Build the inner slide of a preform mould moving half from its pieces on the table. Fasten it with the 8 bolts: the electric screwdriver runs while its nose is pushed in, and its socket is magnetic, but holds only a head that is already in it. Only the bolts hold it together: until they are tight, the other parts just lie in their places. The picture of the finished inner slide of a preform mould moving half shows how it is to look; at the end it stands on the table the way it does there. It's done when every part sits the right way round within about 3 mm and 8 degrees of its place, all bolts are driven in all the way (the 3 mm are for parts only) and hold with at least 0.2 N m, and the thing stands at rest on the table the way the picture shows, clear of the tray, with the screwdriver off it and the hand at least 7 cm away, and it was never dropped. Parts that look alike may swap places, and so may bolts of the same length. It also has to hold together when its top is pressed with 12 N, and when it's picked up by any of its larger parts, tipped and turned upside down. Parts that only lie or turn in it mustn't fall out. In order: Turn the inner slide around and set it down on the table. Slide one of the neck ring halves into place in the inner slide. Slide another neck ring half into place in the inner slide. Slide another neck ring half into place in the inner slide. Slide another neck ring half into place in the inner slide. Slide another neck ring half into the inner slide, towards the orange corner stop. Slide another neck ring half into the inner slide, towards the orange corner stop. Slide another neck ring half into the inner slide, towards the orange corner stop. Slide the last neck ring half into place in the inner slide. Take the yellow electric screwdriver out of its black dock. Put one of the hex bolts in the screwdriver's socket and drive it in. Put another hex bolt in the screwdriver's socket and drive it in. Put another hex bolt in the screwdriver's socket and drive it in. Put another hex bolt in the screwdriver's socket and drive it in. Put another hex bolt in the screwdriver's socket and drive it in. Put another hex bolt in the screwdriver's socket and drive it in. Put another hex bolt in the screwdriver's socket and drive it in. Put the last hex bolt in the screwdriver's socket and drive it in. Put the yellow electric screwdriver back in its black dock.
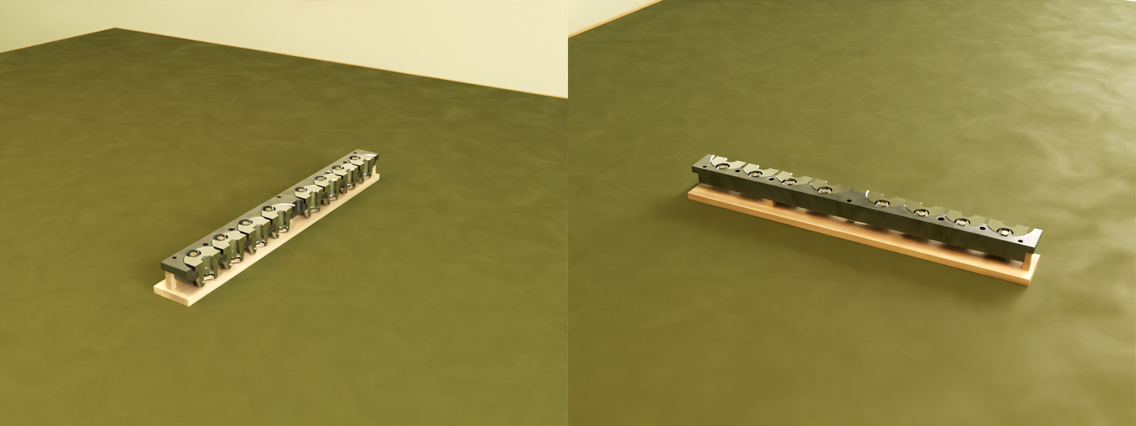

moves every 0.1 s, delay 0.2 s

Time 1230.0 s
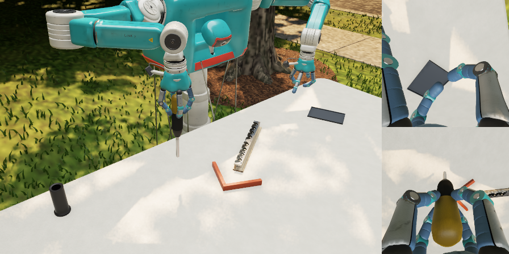C532 R485616457502600501597498523026t500481623i521500622m500521623r481500623e414557474 L621651578500600500417500556013t500513611i596500609m500487611r404500609e643570641

R451493483500510500500i467493478r532493478
R451493482500510500500i467493478r532493478
R451494482500509501500i467493478r532493478
R450494482499509501500i467493478r532493478e495478523
R450494482499510500500i467493478r532493478
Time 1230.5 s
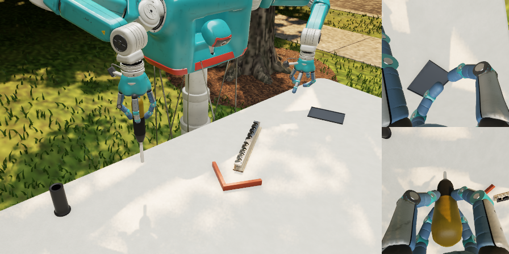C532 R458614447502600501600498505026t500481623i521500622m500521623r481500623e405536490 L621651578500600500417500556013t500513611i596500609m500487611r404500609e643570641

R450494482500510500500i467493478r532493478
R449495483500510500500i467493478r532493478
R450496482500510500500i467493478r532493478
R452495482500509500500i467493478r532493478
R454494482500509501500i467493478r532493478
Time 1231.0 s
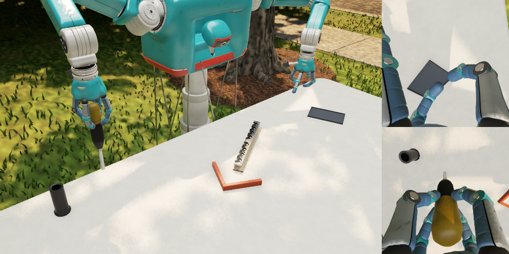C532 R429612436502600500599498485026t500481623i521500622m500521623r481500623e404530497 L621651578500600500417500556013t500513611i596500609m500487611r404500609e643570641

R457494484500509501500i467493478r532493478
R462494487500507500500i467493478r532493478
R469494488499506500500t500525485i467493478r532493478
R476497491499505500500i467493478r532493478
R483502495500503500500t500524486i467493478m501469480r532493478
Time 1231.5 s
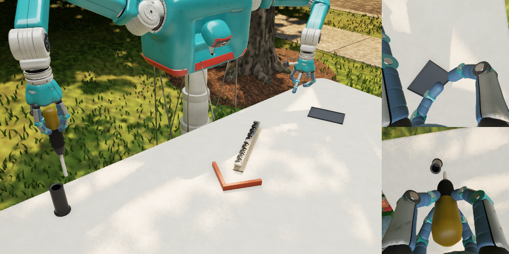C532 R410610428502600500596498472026t500481623i520500622m500521623r481500623e403533496 L621651578500600500417500556013t500513611i596500609m500487611r404500609e643570641

R490504498500502501500i467493478m501469480r532493478
R496504500i467493478m501469480r532493478
R499502501i467493478m501469480r532493478
R500500501i467493478r532493478
Ri467493478m501469480r532493478
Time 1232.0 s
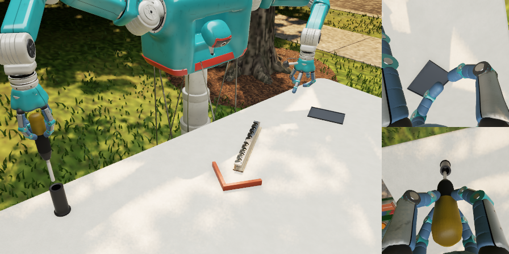C532 R405613426501600500595499469026t500481623i520500622m500521623r481500623e403535494 L621651578500600500417500556013t500513611i596500609m500487611r404500609e643570641

Ri467493478m501469480r532493478
Ri467493478m501469480r532493478
R500497501500500499500i467493478m501469480r532493478
Ri467493478m501469480r532493478
Ri467493478m501469480r532493478
Ri467493478m501469480r532493478
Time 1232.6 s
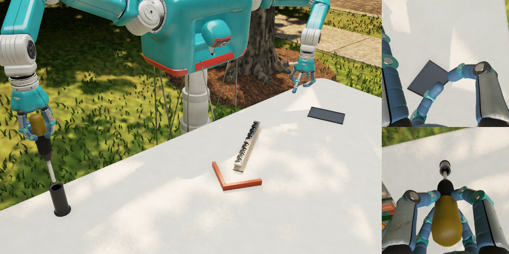C532 R405614427502600500595498469026t500481623i520500622m500521623r481500623e403535494 L621651578500600500417500556013t500513611i596500609m500487611r404500609e643570641

Ri467493478m501469480r532493478
Ri467493478m501469480r532493478
Ri467493478m501469480r532493478
Ri467493478m501469480r532493478
Ri467493478m501469480r532493478
Ri467493478m501469480r532493478
Ri467493478m501469480r532493478
Ri467493478m501469480r532493478
R500499500i467493478m501469480r532493478
R501504501i467493478m501469480r532493478
R501510501i467493478m501469480r532493478
R501514501500499501500i467493478m501469480r532493478
R500518501i467493478m501469480r532493478
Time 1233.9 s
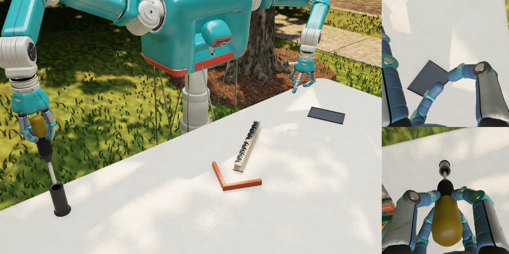C532 R405616427502600500595498469026t500481623i520500622m500521623r481500623e403536494 L621651578500600500417500556013t500513611i596500609m500487611r404500609e643570641

R500522501i467493478m501469480r532493478
R500524501t500525485i467493478m501469480r532493478
R500523501i467493478m501469480r532493478
R500520501t500524486i467493478m501469480r532493478
R500515500i467493478m501469480r532493478
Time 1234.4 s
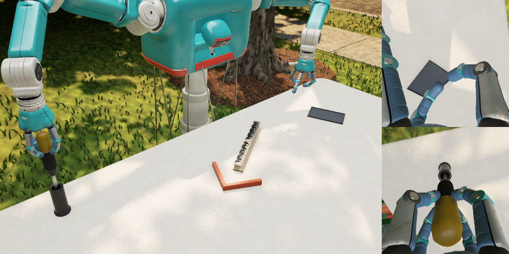C532 R405630427501600500595499470026t500481623i520500622m500521623r481500623e403541490 L621651578500600500417500556013t500513611i596500609m500487611r404500609e643570641

R499510500i467493478m501469480r532493478
R500506501i467493478m501469480r532493478
R500503501i467493478m501469480r532493478
R500502501i467493478m501469480r532493478
R500502501i467493478m501469480r532493478
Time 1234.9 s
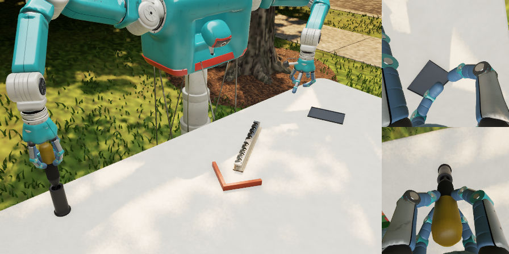C532 R405636427501600500595499470026t500481623i520500622m500521623r481500623e404544488 L621651578500600500417500556013t500513611i596500609m500487611r404500609e643570641

Ri467493478m501469480r532493478
Ri467493478m501469480r532493478
Ri467493478m501469480r532493478
Ri467493478m501469480r532493478
Ri467493478m501469480r532493478
R500497500i467493478m501469480r532493478
R499498499i467493478m501469480r532493478
R500500499i467493478m501469480r532493478
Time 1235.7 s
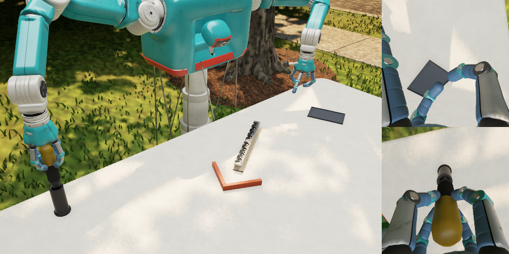C532 R405638427501600500595499470026t500481623i520500622m500521623r481500623e404545487 L621651578500600500417500556013t500513611i596500609m500487611r404500609e643570641

R500501500i467493478m501469480r532493478
R500501501i467493478m501469480r532493478
R499501501t500525485i467493478m501469480r532493478
R499501500i467493478m501469480r532493478
R500501500t500524486i467493478m501469480r532493478
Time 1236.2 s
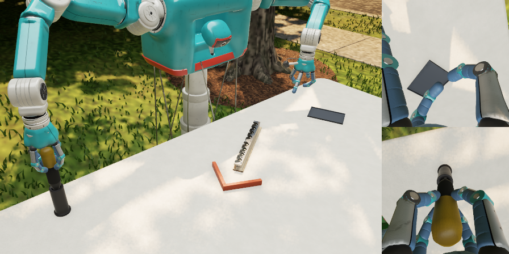C532 R405640427501600500595499470026t500481623i520500622m500521623r481500623e404546487 L621651578500600500417500556013t500513611i596500609m500487611r404500609e643570641

R500502500i467493478m501469480r532493478
R500502501i467493478m501469480r532493478
R500501501i467493478m501469480r532493478
R500498501i467493478m501469480r532493478
Ri467493478m501469480r532493478
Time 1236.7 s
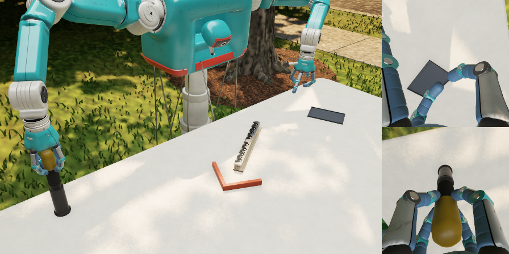C532 R405641426501600500595499470026t500481623i520500622m500521623r481500623e404547486 L621651578500600500417500556013t500513611i596500609m500487611r404500609e643570641

Ri467493478m501469480r532493478
Ri467493478m501469480r532493478
Ri467493478m501469480r532493478
Ri467493478m501469480r532493478
Ri467493478m501469480r532493478
R500499500t500518491i475495486m501477488r525495486
Rt500505498i492498497m500493497r508498497
Rt500499500i501500500m500501500r499500500
Rt500498500i502500500m500502500r498500500
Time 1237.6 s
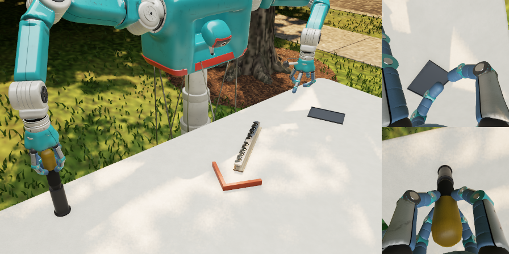C532 R405641426501600500595499470027t500481623i521500622m500521623r481500623e404547486 L621651578500600500417500556013t500513611i596500609m500487611r404500609e643570641

Rt500497500i503500500m500503500r497500500
Rt500496500i504500500m500504500r496500500
Rt500486500i514500500m500512500r486500500
Rt500485500i514500500m500514500r485500500
Ri511500500m500511500
hold
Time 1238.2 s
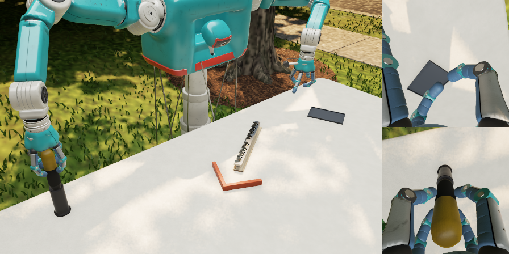C532 R405641426501600500595499470051t500467624i532500623m500532624r469500623e404547486 L621651578500600500417500556013t500513611i596500609m500487611r404500609e643570641

hold
hold
R499496500
R499491500
R499483500
R499472501
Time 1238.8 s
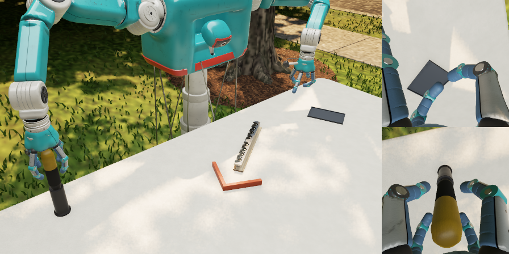C532 R405641426501600500595499470062t500462623i537500623m500537624r462500623e404546486 L621651578500600500417500556013t500513611i596500609m500487611r404500609e643570641

R499464502
R498462502
R498465501500500499500
R500471500
R501478500
